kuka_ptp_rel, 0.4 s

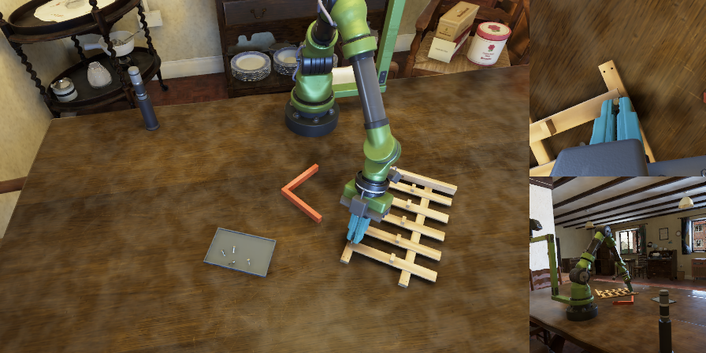R joints 6 32 14 110 -51 35 80, 462 -3 799, 28 -19 -94, -73 -67 -8, 6. Camera 884 -242 1508, -66 6 -74, 14 99 -4

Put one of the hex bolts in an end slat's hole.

PTP_REL {A1 -0.37, A2 0.58, A3 -0.55, A4 0.16, A5 -0.41, A6 -0.85, A7 0.94}
GRIP(0.0)
